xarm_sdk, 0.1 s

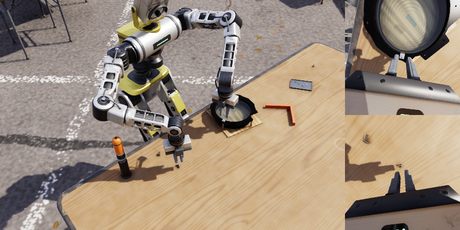R 466 -310 62, -1 1 -100, 57 82 1, 13. L 471 16 92, -1 2 -100, 99 13 -1, 22. Base. Camera 1128 -946 1188, -53 50 -68, 74 67 -8
right.set_servo_cartesian([466.4, -310.5, 61.8, 179.6, -0.8, 144.9])
right.set_gripper_position(102)
left.set_servo_cartesian([471.3, 15.8, 92.1, -179.7, -1.3, 97.7])
left.set_gripper_position(168)
base.move(0.0, 0.0, 0.0)

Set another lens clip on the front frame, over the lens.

right.set_servo_cartesian([467.4, -313.1, 51.0, 179.8, -0.1, 145.5])
